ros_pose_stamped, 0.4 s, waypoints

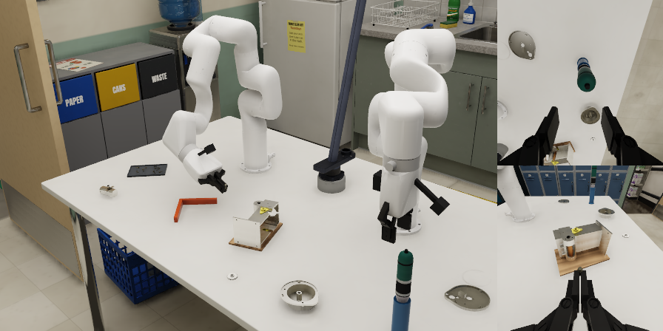R 404 -132 119, -1 92 -39, 100 1 0, 2. L 488 576 288, 0 0 -100, 100 9 0, 60. Camera 1446 1161 953, -61 -67 -42, -73 69 -5
right_pose: {position: {x: 0.4044, y: -0.1320, z: 0.1191}, orientation: {x: -0.588, y: -0.590, z: -0.389, w: 0.393}}
right_gripper: {position: 0.0019}
left_pose: {position: {x: 0.4879, y: 0.5764, z: 0.2878}, orientation: {x: -0.676, y: -0.737, z: -0.001, w: 0.002}}
left_gripper: {position: 0.0600}

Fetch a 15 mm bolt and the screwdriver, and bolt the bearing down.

right_pose: {position: {x: 0.4041, y: -0.1310, z: 0.1180}, orientation: {x: -0.591, y: -0.587, z: -0.391, w: 0.392}}
right_gripper: {position: 0.0000}
left_pose: {position: {x: 0.4933, y: 0.6113, z: 0.2833}, orientation: {x: -0.562, y: -0.827, z: 0.002, w: 0.002}}
